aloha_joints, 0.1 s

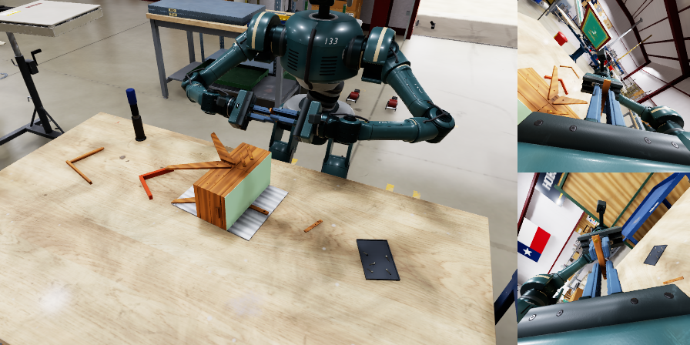R joints 45 41 -48 105 -46 44 -28, 442 -9 338, 0 100 0, 77 0 -64, 10. L joints 60 45 -64 102 -29 40 -37, 460 10 359, 1 -100 0, -77 -1 64, 10. Torso joints 415. Base. Camera 1320 350 860, -72 -33 -61, -42 91 1
[1.052, 0.789, -1.111, 1.781, -0.509, 0.691, -0.651, 0.09, 0.789, 0.715, -0.841, 1.832, -0.799, 0.776, -0.491, 0.10, 0.415, 0.000, 0.000, 0.000]

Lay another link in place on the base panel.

[1.053, 0.784, -1.109, 1.772, -0.506, 0.705, -0.653, 0.24, 0.790, 0.715, -0.842, 1.832, -0.802, 0.774, -0.491, 0.00, 0.415, 0.000, 0.000, 0.000]
